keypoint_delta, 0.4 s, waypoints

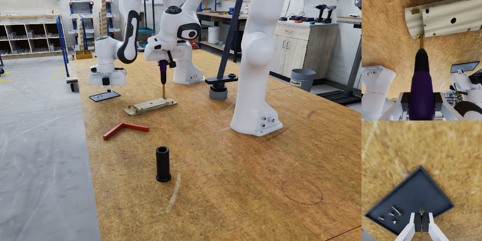R -400 474 1369, 0 100 0, 100 0 0, 2. L -89 302 1279, -21 89 41, -89 0 -45, 34. Camera 509, 0 44 90, 100 0 0

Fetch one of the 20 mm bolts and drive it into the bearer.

R500496499506501501497501501 L499500498531500517471500487
